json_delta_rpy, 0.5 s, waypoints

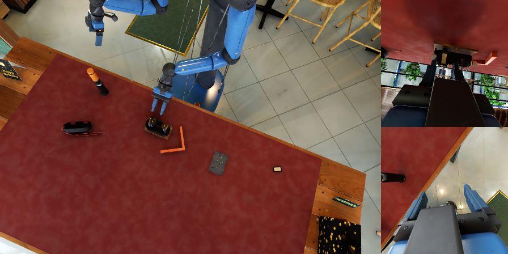R 506 -311 178, 36 -8 -93, -21 -98 0, 92. L 476 198 77, 68 38 -63, -49 87 0, 39. Base. Camera 671 599 1154, -24 -20 -95, -78 63 7

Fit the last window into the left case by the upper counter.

{"left": {"position": {"x": -8.4, "y": -5.0, "z": 8.1}, "rotation": {"roll": 0.0, "pitch": -0.3, "yaw": 0.0}, "grip": 0.42}, "base": {"forward": -0.1, "left": 0.2, "turn_left": 0.0}}
